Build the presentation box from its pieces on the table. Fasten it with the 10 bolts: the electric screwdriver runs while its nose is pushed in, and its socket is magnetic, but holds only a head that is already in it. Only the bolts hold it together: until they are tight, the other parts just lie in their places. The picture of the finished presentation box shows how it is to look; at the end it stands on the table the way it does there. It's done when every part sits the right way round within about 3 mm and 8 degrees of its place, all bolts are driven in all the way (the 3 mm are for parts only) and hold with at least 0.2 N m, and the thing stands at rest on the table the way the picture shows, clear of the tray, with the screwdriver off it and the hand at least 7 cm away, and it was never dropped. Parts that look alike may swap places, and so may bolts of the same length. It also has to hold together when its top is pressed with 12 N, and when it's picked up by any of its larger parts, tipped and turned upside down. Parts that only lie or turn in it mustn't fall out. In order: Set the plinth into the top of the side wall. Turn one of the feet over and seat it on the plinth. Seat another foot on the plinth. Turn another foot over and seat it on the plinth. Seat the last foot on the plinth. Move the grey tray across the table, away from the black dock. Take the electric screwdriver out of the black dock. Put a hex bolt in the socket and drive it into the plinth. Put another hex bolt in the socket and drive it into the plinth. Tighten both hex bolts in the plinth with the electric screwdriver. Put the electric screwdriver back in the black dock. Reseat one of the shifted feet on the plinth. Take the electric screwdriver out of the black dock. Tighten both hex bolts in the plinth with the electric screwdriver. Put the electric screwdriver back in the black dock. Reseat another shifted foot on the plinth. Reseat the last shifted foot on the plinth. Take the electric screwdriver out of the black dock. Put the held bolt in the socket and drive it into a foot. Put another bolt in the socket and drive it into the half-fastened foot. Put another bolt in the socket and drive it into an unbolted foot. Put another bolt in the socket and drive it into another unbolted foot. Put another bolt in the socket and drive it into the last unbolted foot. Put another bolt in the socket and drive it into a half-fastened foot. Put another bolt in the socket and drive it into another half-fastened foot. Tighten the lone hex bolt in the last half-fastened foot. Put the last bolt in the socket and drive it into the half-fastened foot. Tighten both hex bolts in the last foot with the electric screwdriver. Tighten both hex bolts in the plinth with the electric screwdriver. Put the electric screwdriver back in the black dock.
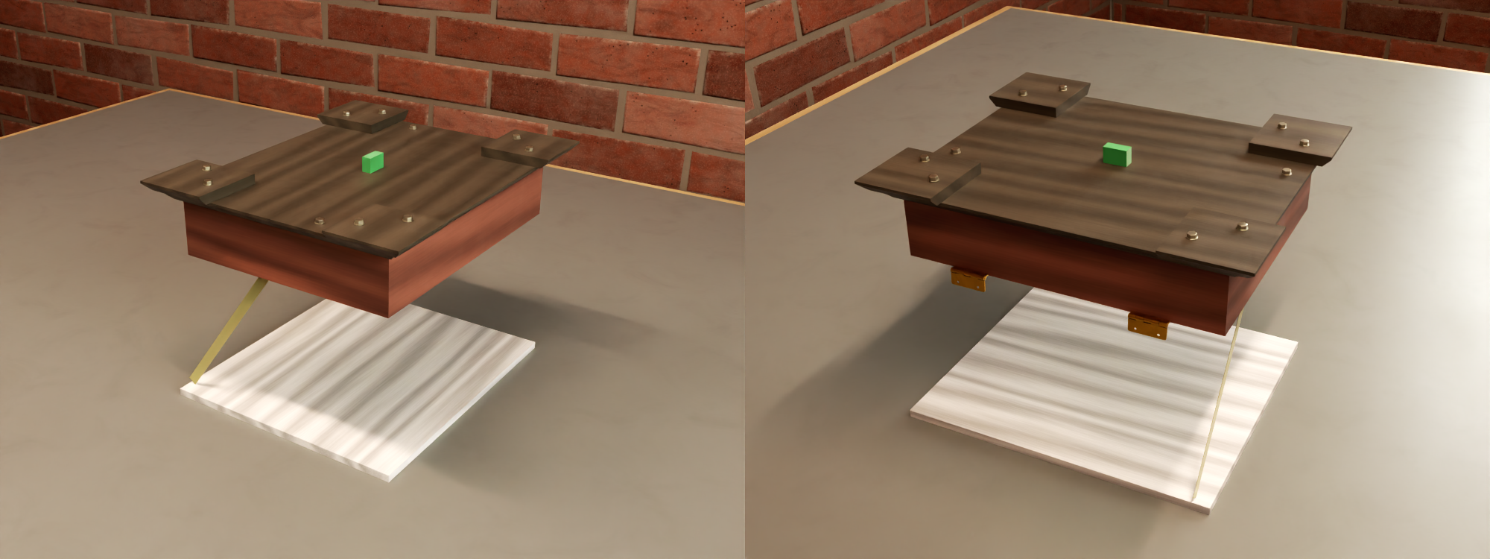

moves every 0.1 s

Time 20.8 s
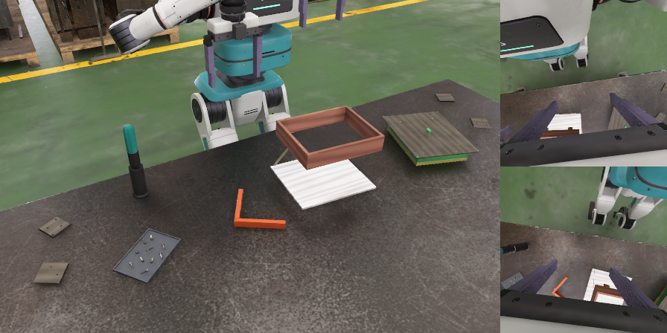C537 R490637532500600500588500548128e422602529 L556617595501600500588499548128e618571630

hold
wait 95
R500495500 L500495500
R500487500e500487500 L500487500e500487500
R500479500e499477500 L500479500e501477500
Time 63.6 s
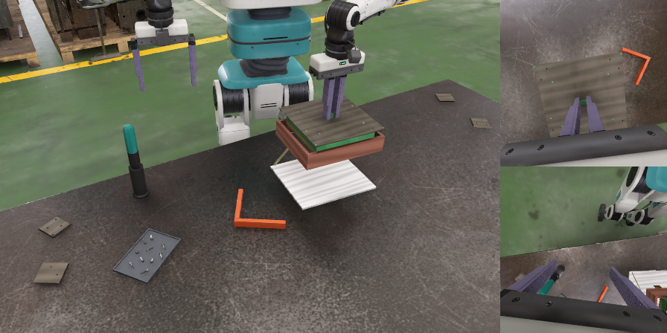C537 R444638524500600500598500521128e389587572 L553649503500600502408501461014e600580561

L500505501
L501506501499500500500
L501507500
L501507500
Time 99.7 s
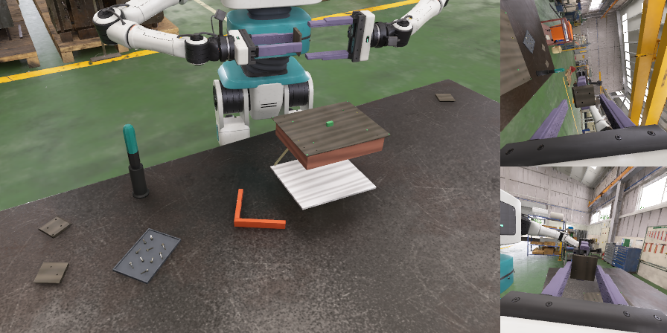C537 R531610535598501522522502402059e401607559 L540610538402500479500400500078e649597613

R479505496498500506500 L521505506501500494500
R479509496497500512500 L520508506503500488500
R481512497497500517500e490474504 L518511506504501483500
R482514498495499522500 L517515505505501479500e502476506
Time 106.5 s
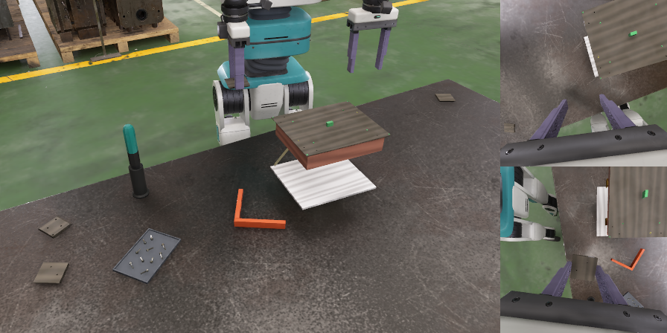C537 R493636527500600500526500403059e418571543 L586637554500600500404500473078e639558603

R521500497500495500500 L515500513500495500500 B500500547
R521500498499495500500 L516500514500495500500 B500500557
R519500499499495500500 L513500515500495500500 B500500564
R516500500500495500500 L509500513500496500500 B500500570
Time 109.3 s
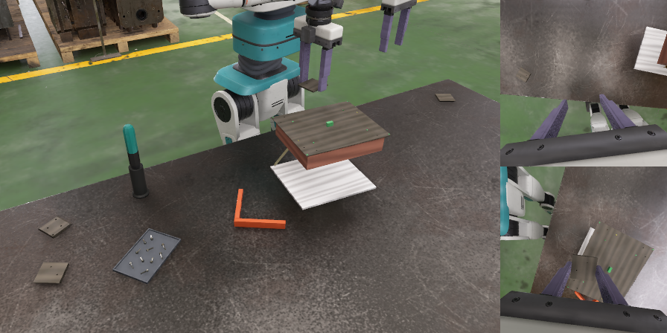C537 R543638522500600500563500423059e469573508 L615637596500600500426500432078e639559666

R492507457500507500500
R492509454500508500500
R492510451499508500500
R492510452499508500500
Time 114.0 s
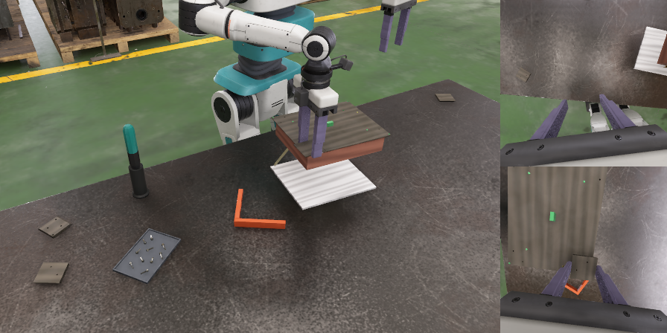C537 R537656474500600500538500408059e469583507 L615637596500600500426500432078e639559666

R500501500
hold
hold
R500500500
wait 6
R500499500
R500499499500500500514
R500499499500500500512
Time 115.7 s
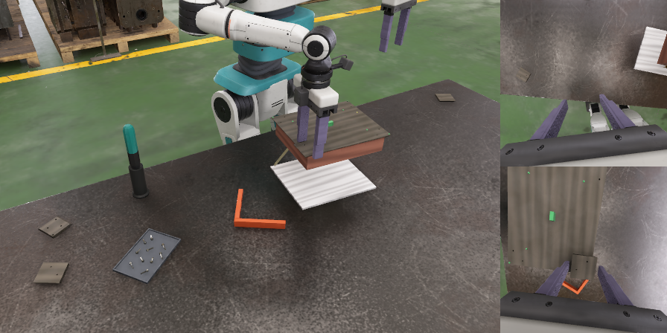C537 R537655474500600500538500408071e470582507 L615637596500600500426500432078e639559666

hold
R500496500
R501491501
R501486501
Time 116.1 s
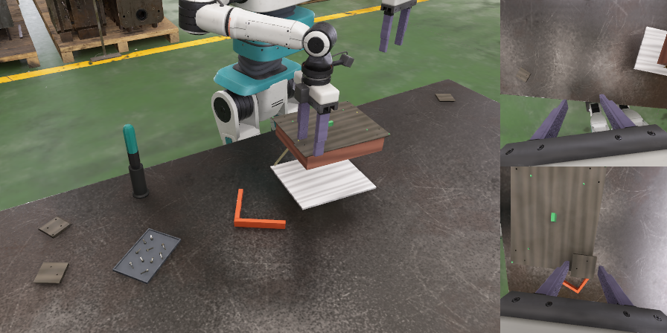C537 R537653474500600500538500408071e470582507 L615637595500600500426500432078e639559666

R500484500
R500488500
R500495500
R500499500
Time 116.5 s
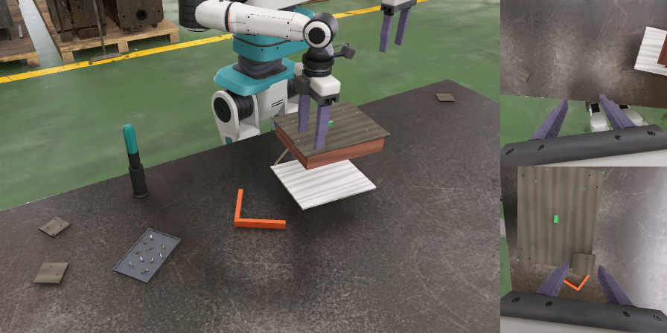C537 R537649474500600500538500408071e470580507 L615637596500600500426500432078e639559666

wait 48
L500500500500500500505
L503502501500502500500
L506504503500505500500
L513508507500511500500
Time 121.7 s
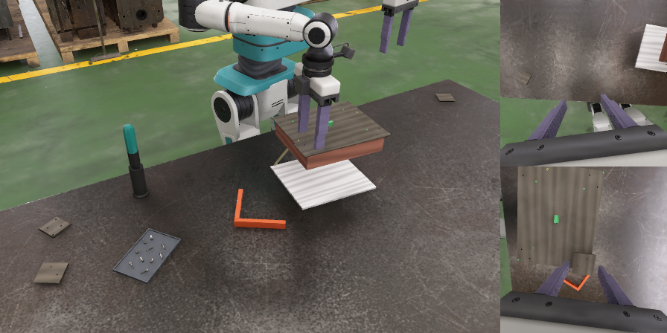C537 R537649474500600500538500408071e470580507 L617638596500600500422500437083e639560666

L520512510500517500497
L525516512500521500500
L526518514500524500500
L527519514500525500500
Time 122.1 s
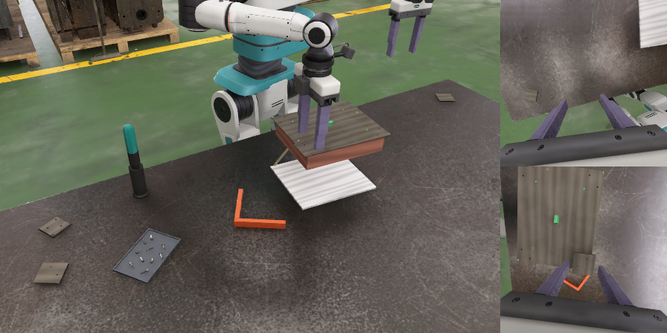C537 R537649474500600500538500408071e470580507 L628646602499600500406499466080e641566674

L528519513500526500500e501511515
L528519513500526499500
R500500500 L528519514500526499500
L527519515500526500500
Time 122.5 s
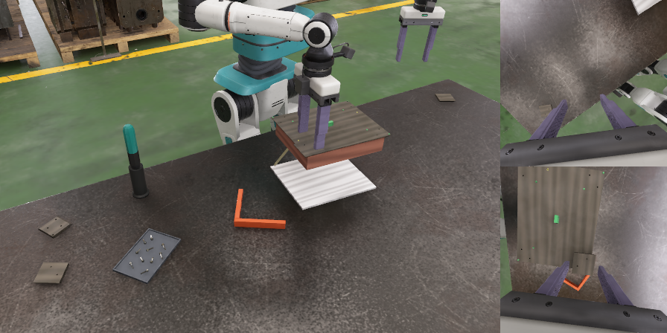C537 R537649474500600500538500408071e470580507 L640654608499600501400499505080e641572681

L527519514500526500500
L527519513500526499500
L528519514500526499500
L528519514500526500500
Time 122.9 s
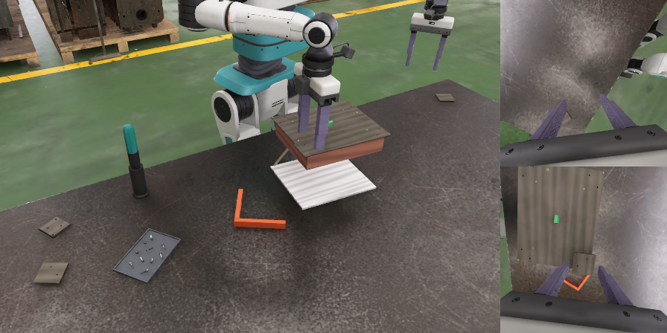C537 R537648474500600500538500408071e470580507 L652663614499600501410499544080e641577685

L529519513499526500500
L529519513500526499500e500504503
L528519513500526499500
L527519512500526500500
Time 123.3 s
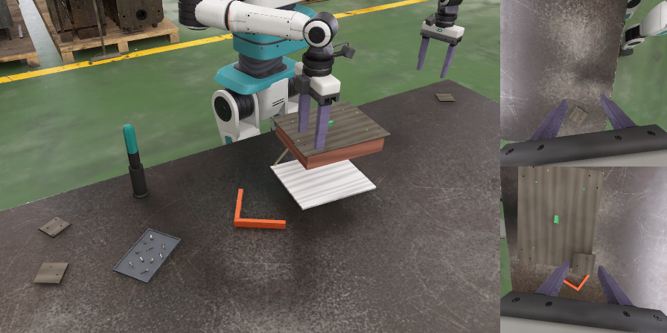C537 R537648474500600500538500408071e470579507 L665671620499600501434499575080e641580686

L528520513500526500500
L529518512500526499500
L529517513500526499500
L529519513499526499500
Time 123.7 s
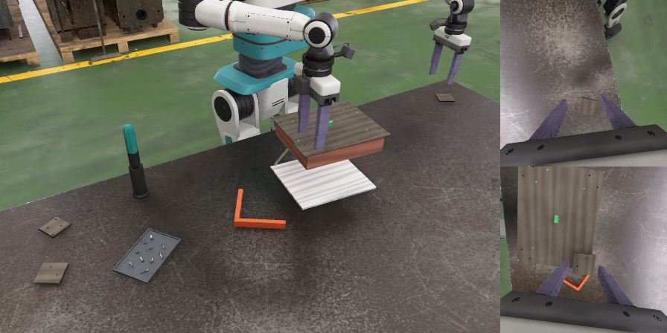C537 R537648474500600500538500408071e470579507 L677680626499600500469499595080e641583685

L528520514500525499500
L524519513500522499500
L520516511500518500500
L513513507500511500500
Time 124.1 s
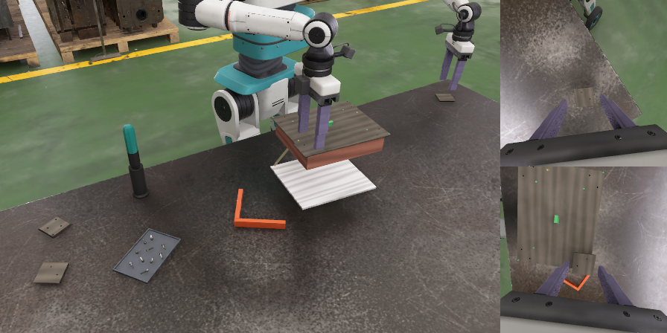C537 R537648474500600500538500408071e470579507 L687688631499600500499500600080e642588681

L507509502500506499500
L504505501
hold
hold
hold
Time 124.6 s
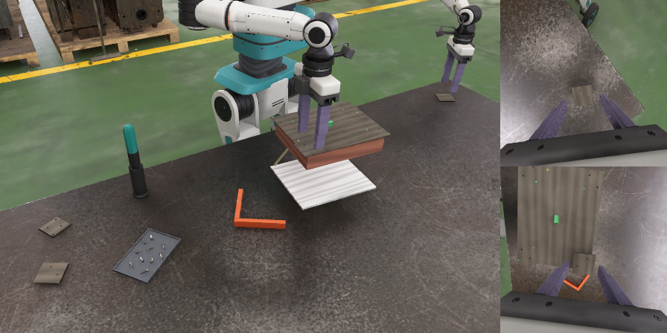C537 R537648474500600500538500408071e470579507 L689690631500600500502500600080e642589680

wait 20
L500500500500500500494
L500502500
L499505499
L499511499500500500504
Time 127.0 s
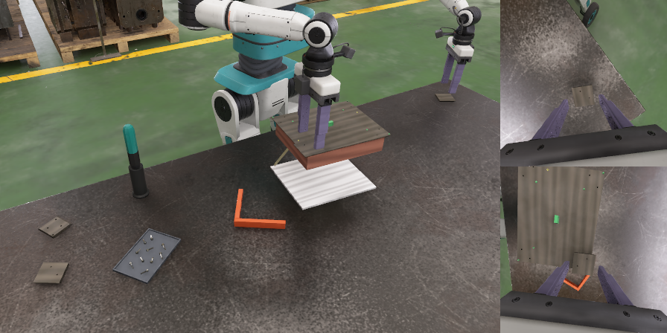C537 R537648474500600500538500408071e470579507 L688691631500600500502500600074e642590680

L500516499
L501519499
L501518500
L500516500
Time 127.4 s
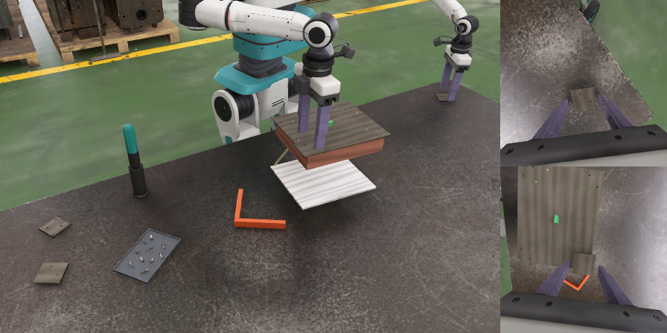C537 R537648474500600500538500408071e470579507 L689699631499600501502500600074e643593676

L500513500
L501509500
L501505500
L501502500
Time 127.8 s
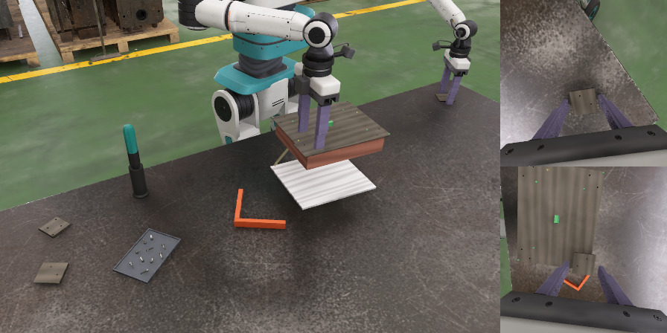C537 R537648474500600500538500408071e470579507 L689703631499600500502500600074e643596675

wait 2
L501502500500500500460
L500502501500500500460
L500502501500500500460
hold
L500502500500499500460
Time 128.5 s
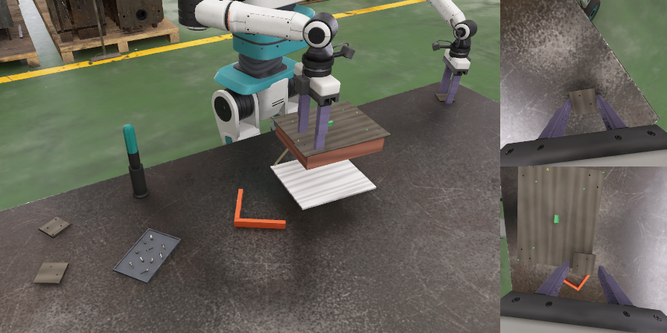C537 R537648474500600500538500408071e470579507 L689702631500600500502500600059e643596675

L500502499500500500490
L500502499500500500490
L500502500500500500490
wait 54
R500499500 L500500500
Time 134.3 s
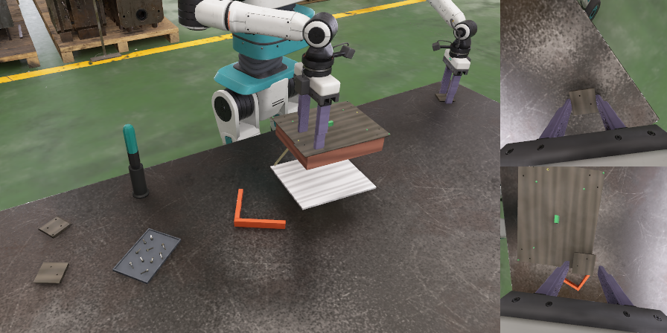C537 R537648474500600500538500408071e470579507 L689703631500600500501500600058e643596675

R500495500 L500496500
R500490501 L499488500
R500485501 L499481500
R500483500 L499475501
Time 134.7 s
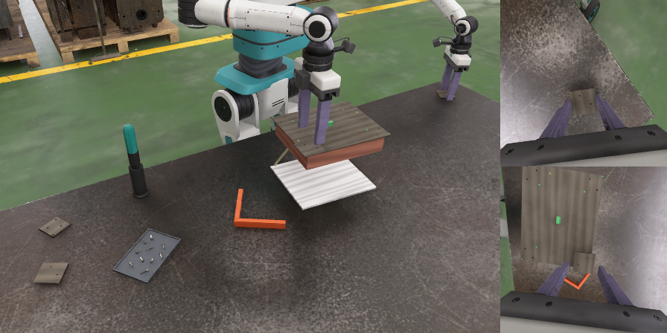C537 R537644474500600500538500408071e469578507 L689698631500600500502500600058e643593677

R500484500 L499469501
R500486500 L499462499
R500490499 L499457498
R500495499 L498455498e498482509
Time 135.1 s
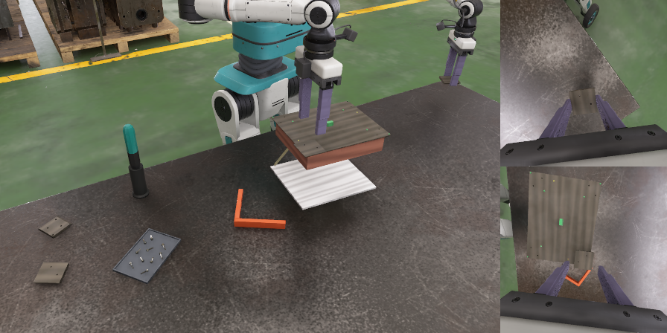C537 R537638474500600500538500408071e470576507 L688681631500600500502500600058e642587683

L499456500
L499457501
L500457501
L500455499
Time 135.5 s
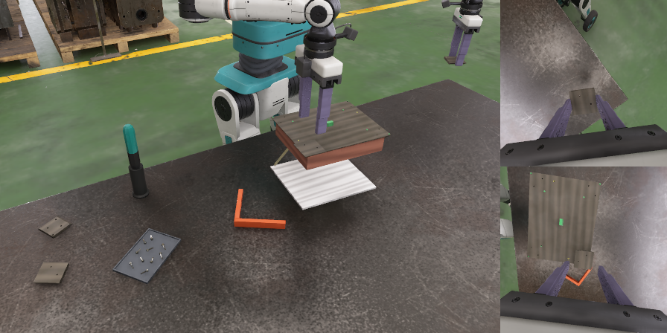C537 R537638474500600500538500408071e470575507 L688662631500600500502500600058e640580688

L500455501
L500457502
L500462502
L500470500e499488497
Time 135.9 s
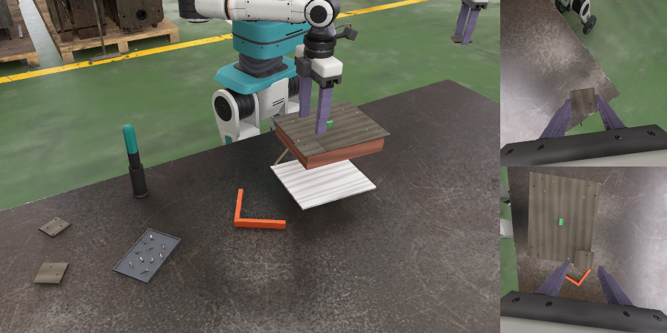C537 R537638474500600500538500408071e470575507 L688643632500600500502500600058e640576689

L501480498
L501489499
L500496500
hold
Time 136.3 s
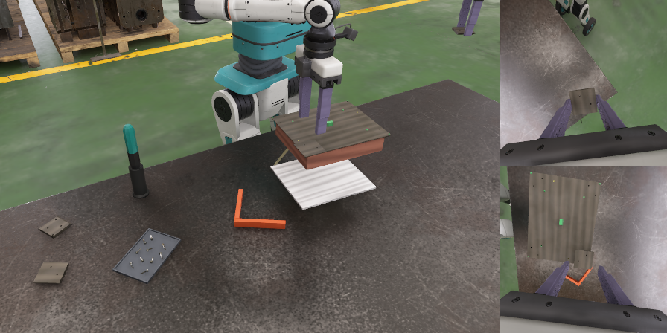C537 R537638474500600500538500408071e470576507 L688637631500600500502500600058e639573688

hold
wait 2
B500500502
R503500500 L500500503 B500500507
R509500501500499500500 L500500509500498500500 B500500514
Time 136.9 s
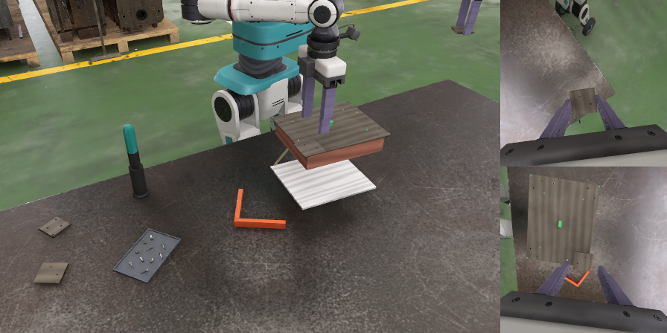C537 R540638474500600500540500408071e471576507 L688637635500600500500500600058e639573690

R514499503500497500500 L500500516500497500500 B500500523
R518499505500497500500 L500500520500497500500 B500500531
R519500505500497500500 L500500521500497501500 B500500537
R518500505499497500500 L498500520500497501500 B500500544
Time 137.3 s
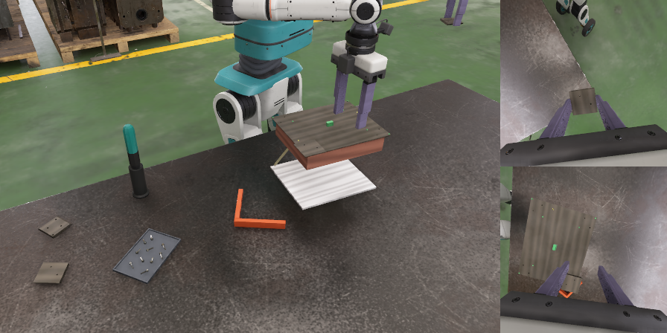C537 R564638480500600500553501415071e490575504 L686637661499600500485500599058e631575706

R516500505499497500500 L497500519500497500500 B500500551
R516500506500497500500 L496500518500497500500 B500500557
R514500507500497500500 L496500517500497500500 B500500561
R512500507500497499500 L496500515500497500500 B500500566
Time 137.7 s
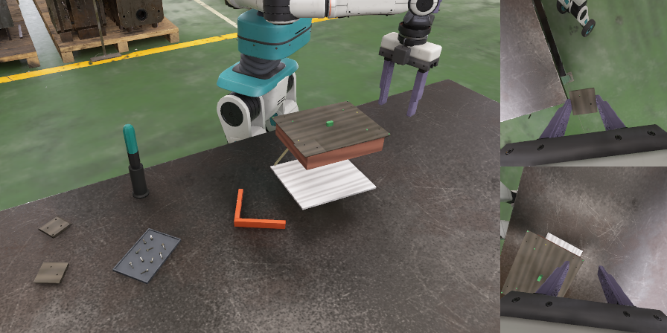C537 R597638496499600500571501429071e519575504 L676637699500600500463500593058e613577731

R511500506500498499500 L495500513 B500500571
R510500507500498500500 L494500512501498500500 B500500575
R509500507499498500500 L494501510 B500500577
R506499505 L495500507500498501500 B500500579
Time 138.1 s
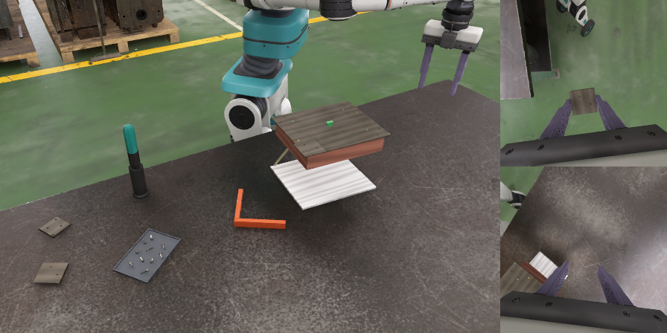C537 R630638522500600500587500450071e552575511 L653637739500600500440499580058e584579753

R504499504500499499500 L496499506 B500500581
R503500503 L497500504500499500500 B500500582
R502501502500499500500 L498500503 B500500581
B500500580
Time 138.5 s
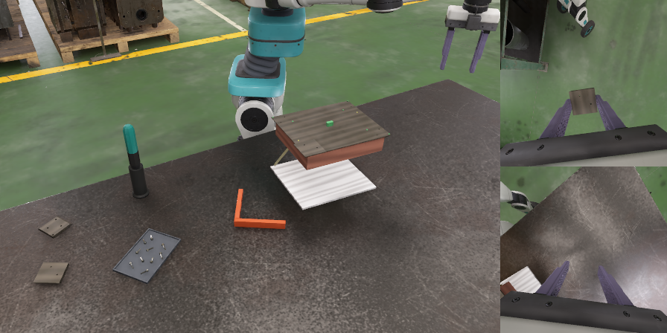C537 R655638557500600500597500475071e582575526 L621637772499600500421500562058e551580768

R499500499 L501500499 B500500578
R498500498 L502500497 B500500576
R498499496500501499500 L504500497500501500500 B500500573
R498500494 L506500497 B500500570
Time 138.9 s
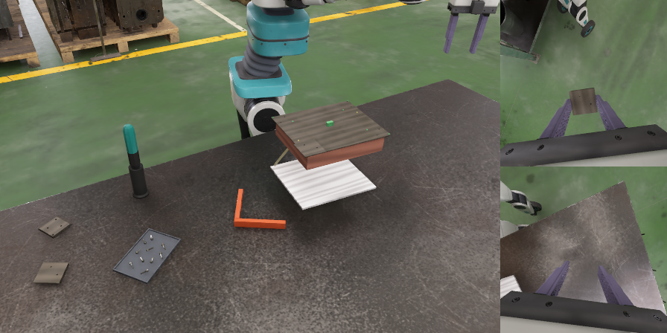C537 R669638590500600500600500497071e605575544 L587637793500600500409500542058e519580773

R498500492500502500500 L508500496500501500500 B500500565
R498500490500502500500 L509500495500502500500 B500500560
R498500488500502500500 L511500495500502500500 B500500555
R498500487500502500500 L514499495500502500500 B500500549
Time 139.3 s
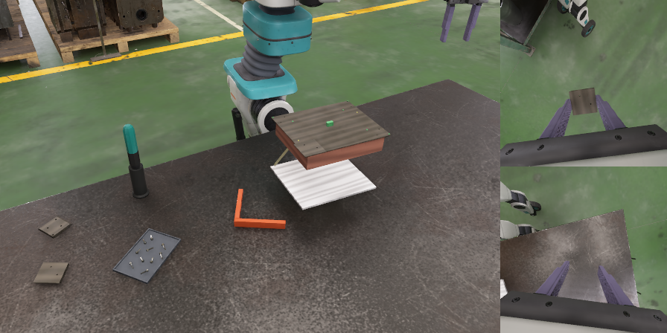C537 R674638615500600500599500512071e620575560 L562637802500600499404500528058e496578772

R498500486500503500500 L516499495500503500500 B500500541
R498500483500503500500 L517500495501503500500 B500500534
R499500482500503500500 L518500495501503500500 B500500528
R499500483501503500500 L518500495500503500500 B500500520
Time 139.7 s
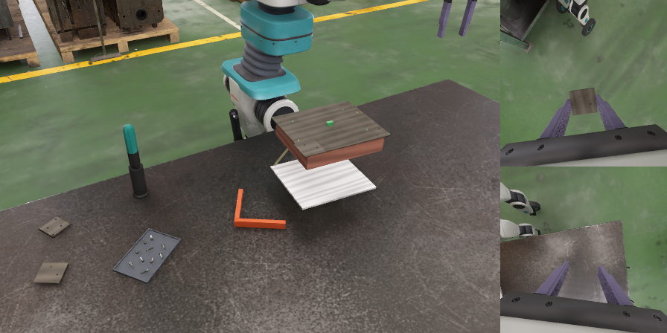C537 R675638624500600500598500518071e626576566 L553637804500600500403500523058e487577770

R499500482501503500500e495497484 L519500495500503500500 B500500512
R499500481500503500500 L520500495500504500500e517492501
R498500482500503500500 L519499495500504500500 B495500501
R499500486500503500500 L514499496 B486500500
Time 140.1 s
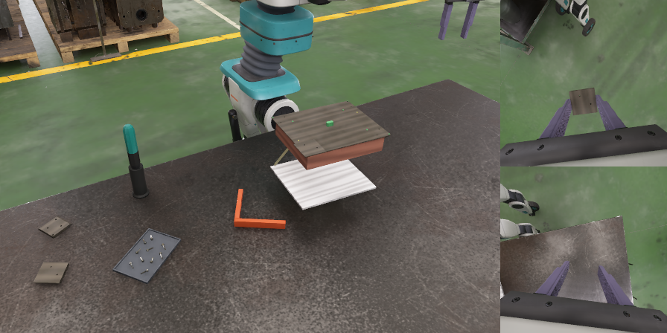C537 R673638617500600500599500515071e624575561 L558637802499600500404499526058e490574769

R498499492 L507500497 B476500500
R497498497 B467500501
L500499500500501500500 B458500501
B451500500
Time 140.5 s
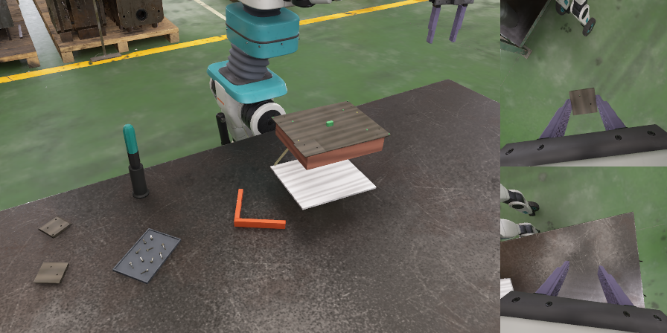C537 R659638609500600500599500514071e612575553 L545637795499600500404499527058e480573763

R499499498 L500499499 B445500500
B440500501
R500500500 B436500501
B434500500
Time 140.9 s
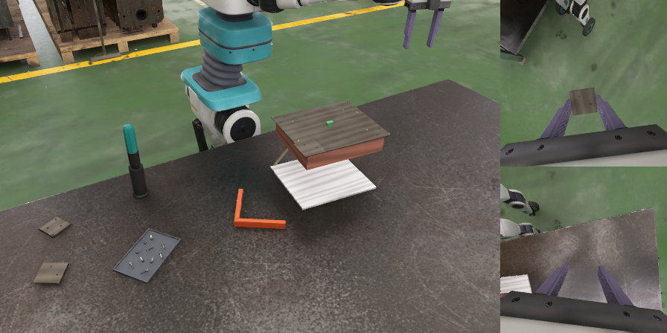C537 R635638596500600500599500514071e589575541 L520637782499600500404499527058e457573750

R500500499 B433500500
R500500499 B434500501
R500500501 L499500500 B436500501
B439500501
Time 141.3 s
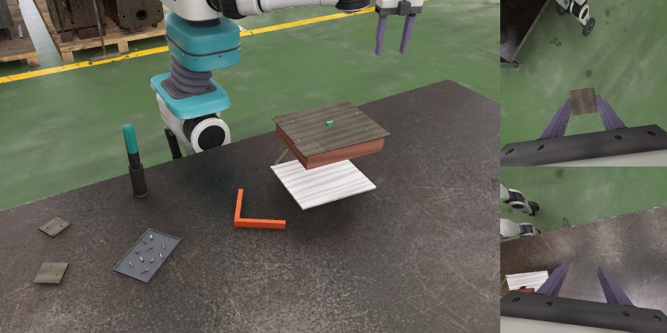C537 R609638583500600500599500514071e563575527 L494637768499600500404500527058e430573737

R500500500 L501500500 B444500500
B450500500
B457500500
B465500501
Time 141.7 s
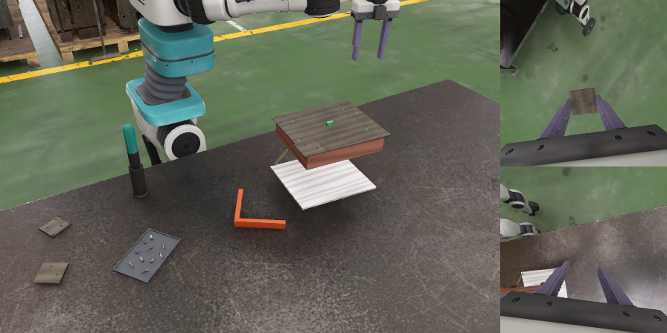C537 R590638573501600500599499514071e542575516 L475637758500600500404500527058e410573726

B475500500
B484500500
hold
R501501499 L502501500 B499500497
